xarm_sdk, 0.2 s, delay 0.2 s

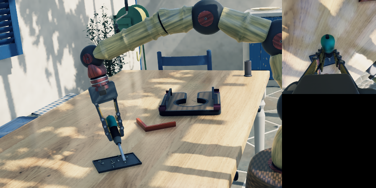R 639 72 80, -22 3 -97, -83 -53 18, 30. Base. Camera 21 1320 591, 36 -89 -26, -93 -36 -8
arm.set_servo_cartesian([638.9, 71.7, 79.7, 169.8, 8.1, -59.1])
arm.set_gripper_position(192)
base.move(0.0, 0.0, 0.0)

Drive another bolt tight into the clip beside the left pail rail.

arm.set_servo_cartesian([635.0, 74.0, 77.9, 176.6, 8.5, -54.7])
arm.set_gripper_position(0)
base.move(0.0, 0.1, 0.0)
